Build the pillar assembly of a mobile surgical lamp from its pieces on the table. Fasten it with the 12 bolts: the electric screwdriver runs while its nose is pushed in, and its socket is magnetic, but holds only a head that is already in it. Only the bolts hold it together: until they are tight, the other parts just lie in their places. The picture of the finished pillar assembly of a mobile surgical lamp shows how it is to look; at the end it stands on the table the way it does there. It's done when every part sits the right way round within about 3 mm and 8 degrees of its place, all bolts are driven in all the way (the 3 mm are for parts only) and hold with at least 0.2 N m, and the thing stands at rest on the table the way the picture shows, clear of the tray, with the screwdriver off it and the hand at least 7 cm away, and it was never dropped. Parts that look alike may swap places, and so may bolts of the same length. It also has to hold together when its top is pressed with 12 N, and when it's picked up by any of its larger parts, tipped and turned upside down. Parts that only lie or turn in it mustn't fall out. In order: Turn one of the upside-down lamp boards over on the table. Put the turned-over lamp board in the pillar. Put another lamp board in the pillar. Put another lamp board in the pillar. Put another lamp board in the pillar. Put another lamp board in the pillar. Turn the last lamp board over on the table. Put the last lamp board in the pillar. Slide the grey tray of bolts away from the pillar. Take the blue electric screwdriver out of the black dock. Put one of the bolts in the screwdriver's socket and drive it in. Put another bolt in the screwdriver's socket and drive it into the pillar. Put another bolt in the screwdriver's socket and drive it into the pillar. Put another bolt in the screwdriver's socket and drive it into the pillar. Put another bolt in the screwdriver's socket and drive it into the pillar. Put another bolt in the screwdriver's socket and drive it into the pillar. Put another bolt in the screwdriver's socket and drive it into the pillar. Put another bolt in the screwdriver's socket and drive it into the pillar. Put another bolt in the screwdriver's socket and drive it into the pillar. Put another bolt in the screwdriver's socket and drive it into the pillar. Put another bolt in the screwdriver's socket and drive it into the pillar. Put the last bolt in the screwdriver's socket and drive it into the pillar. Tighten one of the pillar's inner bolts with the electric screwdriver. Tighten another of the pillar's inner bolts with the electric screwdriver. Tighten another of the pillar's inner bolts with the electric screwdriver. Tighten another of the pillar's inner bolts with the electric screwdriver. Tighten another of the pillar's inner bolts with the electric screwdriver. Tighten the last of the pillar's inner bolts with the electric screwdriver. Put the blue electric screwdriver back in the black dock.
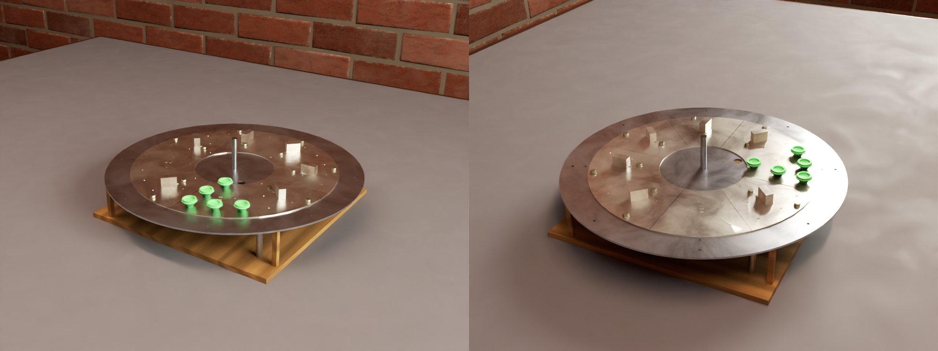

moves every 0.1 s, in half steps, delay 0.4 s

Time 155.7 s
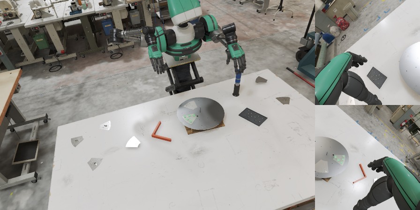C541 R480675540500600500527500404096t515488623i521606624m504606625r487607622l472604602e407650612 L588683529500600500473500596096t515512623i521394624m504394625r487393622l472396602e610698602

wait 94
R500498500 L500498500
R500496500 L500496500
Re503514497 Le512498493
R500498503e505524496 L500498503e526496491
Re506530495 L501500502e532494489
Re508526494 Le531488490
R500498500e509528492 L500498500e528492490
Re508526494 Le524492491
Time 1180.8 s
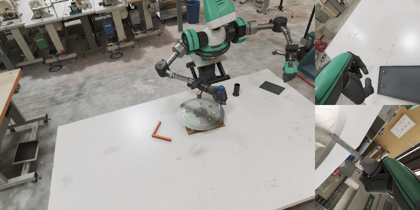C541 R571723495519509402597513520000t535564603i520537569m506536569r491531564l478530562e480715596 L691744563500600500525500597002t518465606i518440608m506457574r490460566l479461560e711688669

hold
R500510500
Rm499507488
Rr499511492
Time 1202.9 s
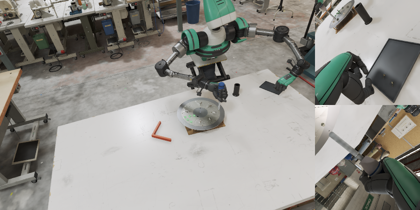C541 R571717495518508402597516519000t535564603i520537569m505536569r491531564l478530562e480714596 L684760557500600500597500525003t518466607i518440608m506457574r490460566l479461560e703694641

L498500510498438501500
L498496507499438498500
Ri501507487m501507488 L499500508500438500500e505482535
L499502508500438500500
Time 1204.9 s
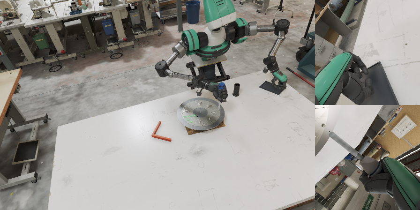C541 R571717495518508402597516519000t535564603i520537569m505536569r491531564l478530562e480715596 L684762565500600499419500558003t518466607i518440608m506457574r490460566l479461560e707687648

L498504510500438500500
L499502508500438500500e478508461
L499500508501440502500
L498500507501446502500
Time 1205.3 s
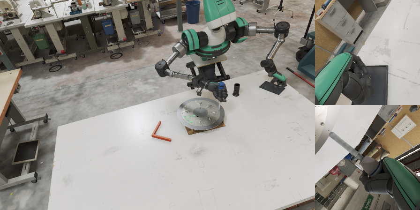C541 R571716495518507402597516519000t535564603i520537569m505536569r491531564l478530562e480714596 L684762566500600500402500521003t518466607i518440608m506457574r490460566l479461560e703687640

L499498506500456500500
L499500506502468499500
L500500503502482499500
hold
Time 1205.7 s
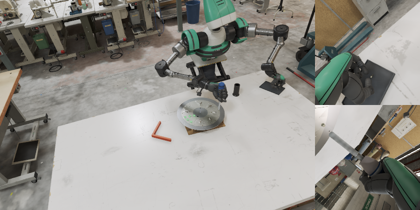C541 R571717495518508402597516519000t535564603i520537569m505536569r491531564l478530562e480715596 L684762568499600500405499470003t518466607i518440608m506457574r490460566l479461560e698690631

hold
hold
hold
hold
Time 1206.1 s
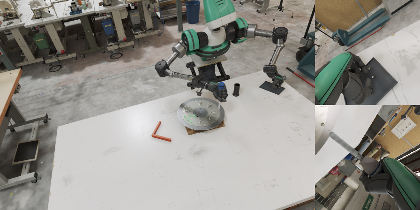C541 R571717495518508402597516519000t535564603i520537569m505536569r491531564l478530562e480715596 L684763569500600500412500452003t518466607i518440608m506457574r490460566l479461560e697691629

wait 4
Rm501507488
hold
Rr499510492
Rm500507488
hold
hold
hold
L500500500
L503502495498506501500
L507506489500512500500
L507510489500512500500
Rm499507488 L504512492500508500500
L503512497
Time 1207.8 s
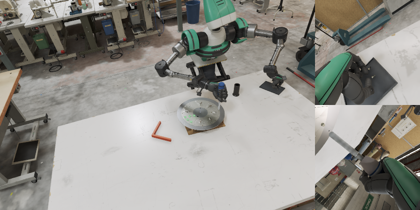C541 R571717495518508402597516519000t535564603i520537569m506536569r491532564l478530562e480715596 L684763569500600500412500452003t518466607i518440608m506457574r490460566l479461560e697692629

L503510500
Le499496498
Rr498510491l500509488
hold
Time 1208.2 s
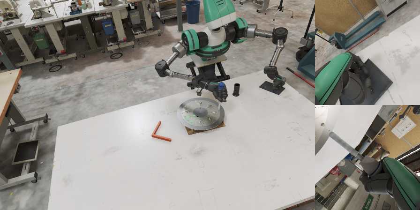C541 R571717495518508402597516519000t535564603i520537569m505536569r491532564l478530562e480715596 L685765567500600501409500458003t518466607i518440608m506457574r490460566l479461560e696692629

Rm500507488 L498500501
hold
hold
hold
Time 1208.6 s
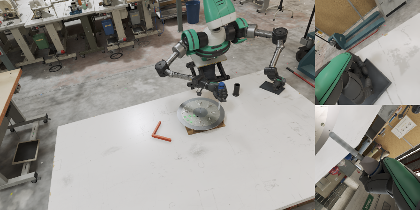C541 R571717495518508402597516519000t535564603i520537569m505536569r491532564l478530562e480715596 L685766567500600500409500458003t518466607i518440608m506457574r490460566l479461560e696692628

L501502502
Rl500509487
hold
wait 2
Rr499510492
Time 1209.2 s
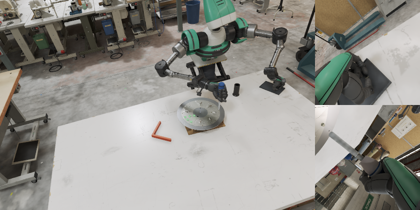C541 R571717495518508402597516519000t535564603i520537569m505536569r491532564l478530562e480715596 L685766567500600500409500458002t518466607i518440608m506457574r490460566l479461560e696692628

Lt500499500
Li499500501
Rm501507488 L501504502i500501501
Rr499510491 Lt500496500i501505501
Rl501509487
Rl500509487 L498504501i500505500
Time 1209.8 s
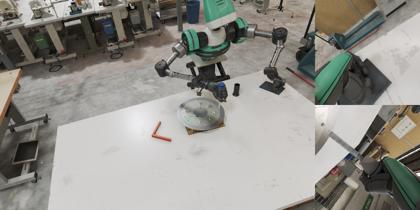C541 R571717495518508402597516519000t535564603i520537569m505536569r491532564l478530562e480715596 L685766567500600500409500458002t518466607i518440608m506457574r490460566l479461560e696692628

R500498500 L498498501t500498500i500505500
Rm500507488
L500504500t500497500
Lt500500499i500501499
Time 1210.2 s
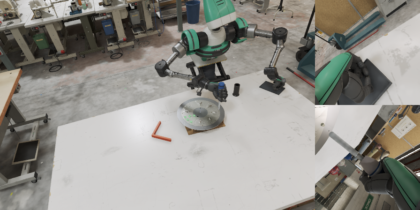C541 R571717495518508402597516519000t535564603i520537569m506536569r491532564l479530562e480715596 L686766567500600500409500458000t518462607i519445608m506457574r490460566l479461560e696692629

Lt500498498i501503498m500500499r500500499l500500499
Lt500495497i501505497m500500497r500500497l500500497
Rm499507488 Lt500494497i501506497
Lm500500497r500500497l501500497
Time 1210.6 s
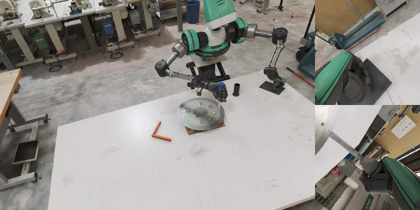C541 R571716495518508402597516519000t535564603i520537569m506536569r491532564l478530562e480715596 L685766567500600500409500458000t518461607i519448608m506457574r490460566l479461560e696692629

Rl501509487 Lt501495497m500500497r500500497
Lm500500497l501499498
R503494500503500500500 L498498501500504500500m500500497r500500497l500500498
R510486502504500499500 L494486499502512499500m500500497l500500498
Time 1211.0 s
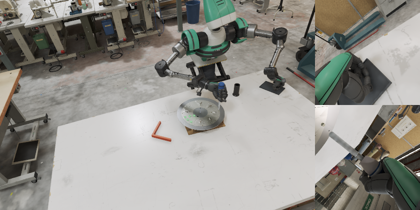C541 R571717495518508402597516519000t535564603i520537569m505536569r491532564l478530562e480715596 L685766567500600500409500458000t517461606i519448607m506457571r490460563l479461557e696692629

R518480503506498498500 L492474496504524499500m500500497r500499497l500500498
R534484506512494495500m500507488 L484480493507542496500m500500497l500499498
R546496506519492492500l500509487 L475492492509556495500m500499498e500482500
R558508504524490488500 L473500489509566495500m500499498r500499499l500499499
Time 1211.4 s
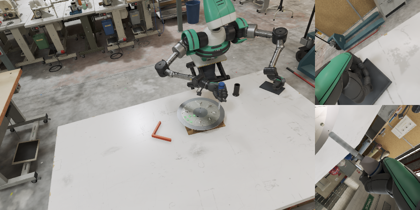C541 R571716495518508402597516519000t535564603i520537569m505536569r491532564l479530562e480715596 L685766567500600500408500460000t518461606i519448608m507457567r490460560l479461554e696692629

R561518501527488488500 L471500487509568495500l500499499
R561520501527486488500 L471500487511568494500m500499499r500499499l500499499
R561522501528486487500 L471498487511570494500r499499499e505484509
R561522501528488487500 L470498489509570495500r499499499
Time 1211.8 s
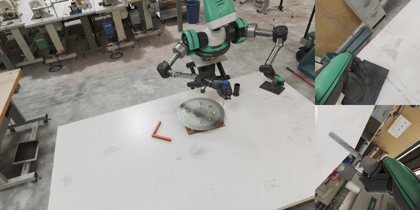C541 R580715496523517404596509525000t535564603i520537569m505536569r491532564l478530562e484715592 L681763565504600505400504493000t518461606i519448608m507456564r490459557l479460552e696689629

R561522501528488487500 L470498489509570495500r500498499
R559524503528488487500 L470498489508570494500e510486518
R559524503528488487500 L471498490508568494500r500499500
R561524501528488487500 L470498491508568494500
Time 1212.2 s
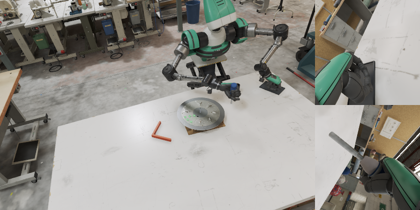C541 R594721496535533412594494534000t535564603i520537569m505536569r491532564l478530562e494719586 L675763562512599509411507544000t518461606i519448608m507455563r490458556l478459551e697686630

R560526500528486487500 L471502493505570493500e515492524
R560524500527486488500m501507488l500509486e564508486 L472500492502570493500
R558526501527488488500 L472502492502570493500e516502528
R559520503524490488500 L471496490501570492500e520516533
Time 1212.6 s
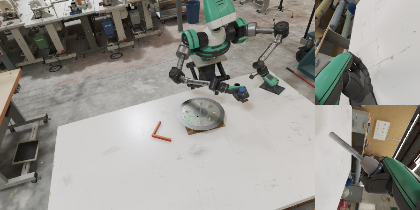C541 R607727496546545424589477540000t535564603i520537569m505536569r491532564l478530562e506723582 L669763559522597507445506583000t518461606i519448608m507455562r490457556l478459551e699683634

R559534508524490491500 L472502495498570491500t501495498
R557528512519492492500 L472498492496570493500
R552534519516494494500m500507488 L472500492496570493500
R549532524512496495500 L472498492494568492500e509506521
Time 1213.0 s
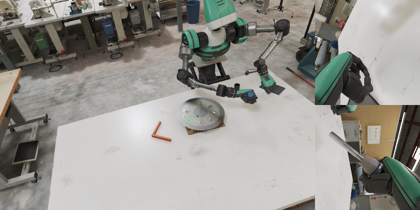C541 R622734497559555441581459542000t535564603i520537569m506536569r491531564l478530562e524726578 L662763557529595495501505600000t518461606i519448608m507455562r490457556l478459551e703684640

R547528526507496496500 L474498493492568494500e508510519
R543524527506498498500e526506507 L475500495492570494500e505504512
R538522523506498498500l500509487 L478502495492566494500
R526520515506498501500 L482502494493552495500e489470483
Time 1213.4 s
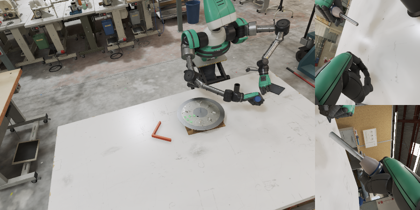C541 R633741500564558450577450540000t535564603i520537569m506536569r491531564l478530562e533727578 L657763554529593479546506589000t518461606i519448608m507455562r490457556l478459551e705684644

R518508509503498500500m499507488 L488496492495538497500e489474483
R513508510503498500500 L489498493496534498500
R515510511 L488500495495536497500i501506496
R514508514502500499500 L484498493493546495500e512572508
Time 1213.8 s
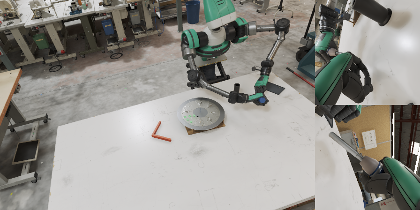C541 R643747505567559454574446540000t535564603i520537569m506536569r491531564l478530562e541729580 L651763552519590460585506553000t518461606i519448608m507455562r490457556l478459551e705681645

R514512520503500500500 L483500496495554494500
R511512522 L482498494492558494500
R505510522 L480498491491558495500
R501512520m500507488 L484508493493546495500
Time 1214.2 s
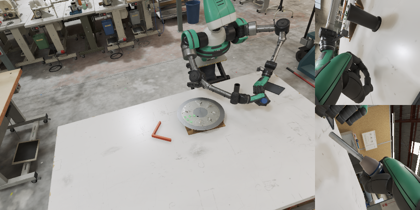C541 R645749507567559455574446540000t535564603i520537569m505536569r491531564l478530562e543730580 L648763550511588454595505532000t518461606i519449608m507455562r490457556l478459551e704683643

R503508516 L488514495495532497500
R502504512 L495512497497516497500
L498506501499506498500
L500498503
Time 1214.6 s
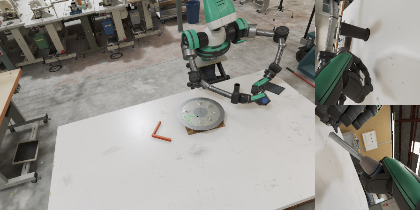C541 R647752512567559456574445539000t535564603i520537569m505536569r491531564l478530562e542733582 L643763549494585448600502491000t518461606i519449608m507455562r490457556l478459551e704696642

Rl501510487
R500498500
Rr499510492
Ri501506487 L500502500
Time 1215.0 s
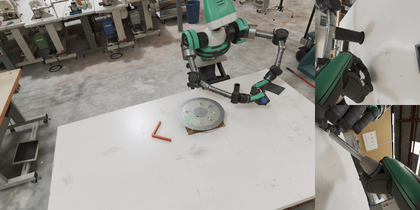C541 R648753513567559456574445539000t535564603i520537569m505536569r491531564l478530562e541734583 L642765548489585448598500480000t518461606i519449608m507455562r490457556l478459551e702699639

L500504500
Rm501507488l500509487 L498506501
L500504503
L501502502
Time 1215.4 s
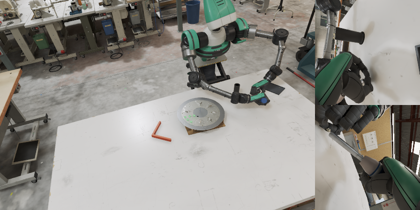C541 R648753513567559456574445539000t535564603i520537569m505536569r491532564l479530562e541734583 L642765548490585448598500481000t518461606i519449608m507455562r490457556l478459551e702699639

hold
Rr498510492
Rm500507488
hold
hold
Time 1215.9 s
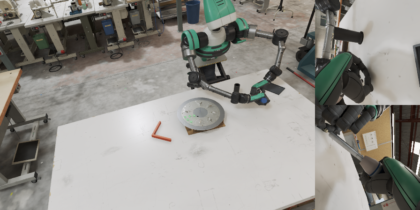C541 R648753513568559456574445539000t535564603i520537569m506536569r491532564l479530562e541734583 L642766548490585448598500481000t518461606i519449608m507455562r490457556l478459551e702700639

hold
hold
Rm499507488
hold
hold
hold
Rr499510491
hold
Rm500507488
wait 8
Rm501507488
hold
hold
Rr499511492
R501500504
R502502506m500507488
R501504504
R501502504
R499500506
R499500506
hold
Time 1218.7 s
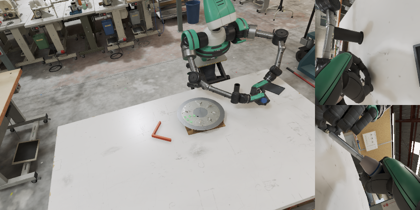C541 R648754514567559456574445539000t535564603i520537569m506536569r491532564l479530562e541735583 L642766548490585448598500481000t518461606i519449608m507455562r490457556l478459551e702700639

R501502504m499507488
R502502506r499510491
R502504506
R504506507500500500500
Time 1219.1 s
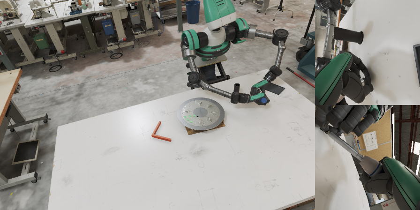C541 R648755515567559456574445539000t535564603i520537569m506536569r491532564l479530562e541736584 L642766548490585448598500481000t518461606i519449608m507455562r490457556l478459551e702700639

R504506507 Li501506495
R504506507l500509488 L500502500
R504506507
R504506507m500507488 Lt499496499
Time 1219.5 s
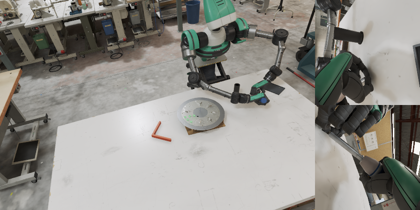C541 R648755515568559456574445539000t535564603i520537569m505536569r491531564l478530562e541736584 L642766548490585448598500481000t519461606i519449608m507455562r490457556l478459551e702700639

R504504507
R501502504
R498500504l500509487 L499502498
R499498498
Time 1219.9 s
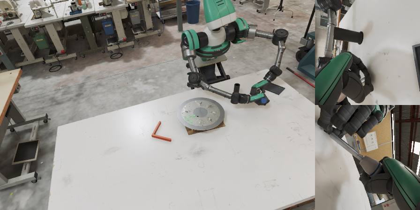C541 R649756516568559457573444539000t535564603i520537569m505536569r491532564l478530562e541736585 L642766548490585448598500481000t519461606i519448607m507455562r490457556l478459551e702700639

R500494497
R499492496m501507488
R498492494
R495492494
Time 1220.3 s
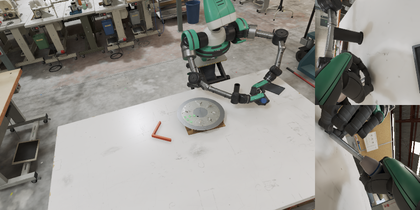C541 R649756516568559457573445539000t535564603i520537569m505536569r491532564l478530562e541736585 L642766548490585448598500480000t518461606i519448607m507455562r490457556l478459551e702700639

R496492495
Lt501495498
hold
Rm500507488 L500500503t502494497i501504499
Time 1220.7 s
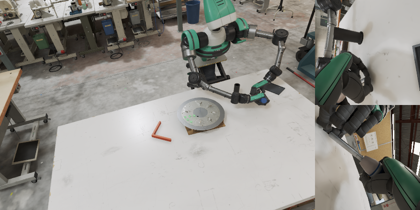C541 R649755515568559456574445540000t535564603i520537569m506536569r491532564l478530562e541736584 L642766548490585448598500481000t517461606i519449607m507455562r490457556l478459551e702700639

hold
hold
Rr498510492 Lt501494497i500504498
R499496498e500490497 Lt501493497i500505498
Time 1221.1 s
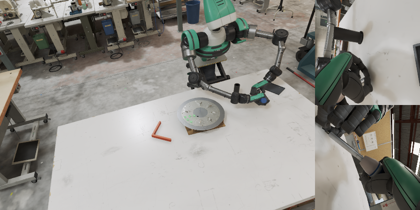C541 R648755514568559456574445540000t535564603i520537569m506536569r491532564l478530562e541736584 L642766548490585448598500481000t517461606i520450606m507455562r490457556l478459551e702700639

R499494496m499507488
R499492496
R499496496 L500504500
hold
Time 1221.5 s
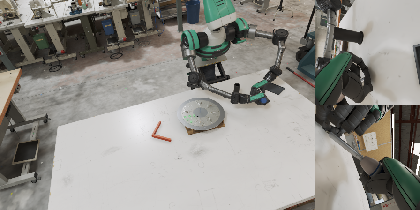C541 R648755515568559456573445540000t535564603i520537569m506536569r491532564l478530562e541736584 L642766548490585448598500481000t518460606i520450607m507455563r490457556l478459551e702700639

hold
hold
hold
Rm500507488r499510491
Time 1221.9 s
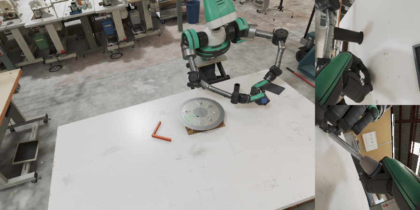C541 R648754514568559456573445540000t535564603i520537569m505536569r491532564l478530562e542734584 L642766548490585448598500481000t517460606i519450607m507455562r490457556l478459551e702699639

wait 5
Rm501507488l501509486
hold
hold
hold
Lt500497498i500501499m500501503r500501502l500501501
Lt500502499i499494500m500503505r500502506l501501503
Rm500507488 Lt500505500i499491501m500500507l501502507
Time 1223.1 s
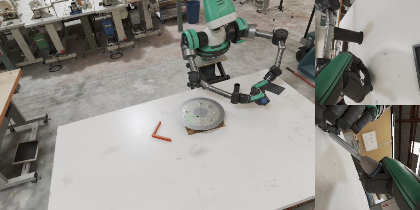C541 R648754513568559456574445539000t535564603i520537569m506536569r491531564l479530562e542734584 L642766548490585448598500481000t517460606i519450607m507455562r490457556l478459551e702699639

Lt500506501i498490502m500500505
Ri500507487 Li498491502r500500502
Rl500509487 Lt501504501i499493502m500500502r500500502l500500502
Li499495502m500500502r500500502l500500502
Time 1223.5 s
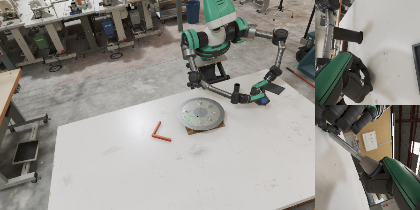C541 R648754513568559456574445539000t535564603i520537569m506536569r491531564l479530562e542734584 L642766548490585448598500481000t517461605i519447606m507457568r490459561l479460555e702699639

Rm499507488 Lm499500502r500500502
Rr499511492 Lt500499500i500500501m499500502r500501502
R497496497 Lt500496499i500503499m500500499r500501499l500500498
R493484482 Lt501494498i501505498m500500497r500500497l501500497
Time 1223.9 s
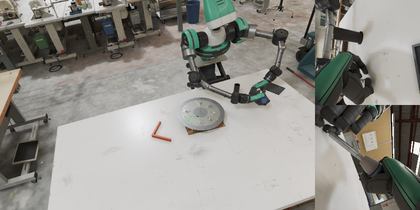C541 R648754513568559456574445539000t535564603i520537569m506536569r491531564l478530562e542734584 L642766548490585448598500481003t517466606i518440607m507456571r490459564l479461559e702699639

R483468467498502501500i501506487 L500502500i501505498
R460450468491504505500 Lm500500497r500500497l501499497
R434442477486506509500 L501496502500498500500t499505502i499497502m500500502r500500502l500500502
R418436482482508510500m500507488e410484486 L507480505503492500500i499496503m500500502r500500502
R413436486481510511500 L516466507506484501500m500500502r500500502l500500503
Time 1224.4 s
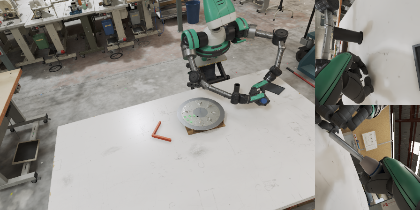C541 R646751510568559455574445539000t535564603i520537569m505536569r491532564l478530562e542732582 L642766548490585448598500481000t518461604i519443605m506456570r490459562l479461557e702700639

R407438497476512512500 L536462512513466503500i500499501m500500502r500500502
R401446506472514513500r499510491e390476511 L552468516518450503500m500500502l500500501
R400456518469514516500 L562470521522442505500i500501500m500500502
R404460525467516517500 L563468523522438505500m500500502e517460546
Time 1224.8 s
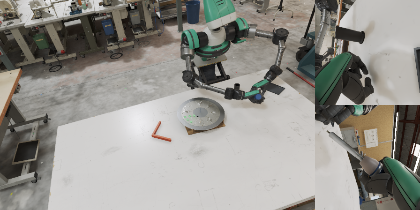C541 R630738504560556444580455541000t535564603i520537569m505536569r491532564l478530562e525729580 L644763549492586449599501487002t517465606i518440608m506457571r490459564l479461559e703697641

R406462528466516518500m501507488 L565470522522436508500
R405462527466516518500i501506487 L565470519522436511500
R402462526466518518500 L569470518521436513500
R400464526466518518500 L572470518520436515500e507482543
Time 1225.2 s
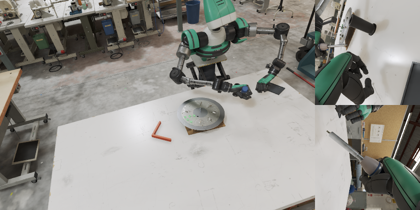C541 R608728507547547425588474540000t535564603i520537569m505536569r491531564l478530562e501723584 L657757553508593463596503528002t517466606i518440608m506457573r490459565l479461560e708690650

R400466526464516517500 L572472521518436516500
R401468522466516515500 L569472521516438516500
R406486518472516516500 L565480519516442516500
R418494511476514512500m500507488 L560478513513450515500
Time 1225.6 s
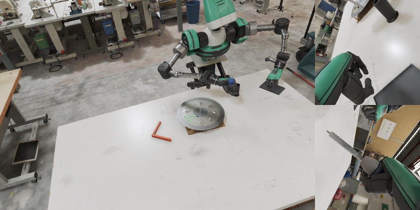C541 R590721511534532411594493533000t535564603i520537569m506536569r491531564l478530562e486717591 L670751557512597481576504564002t517466606i518440608m506457574r490459565l479461560e709687657

R445514506486508509500 L546482511509462511500
R471526503 L530488509506472508500
R487518497498502501500m499506487 L514494504
L504498502501496502500
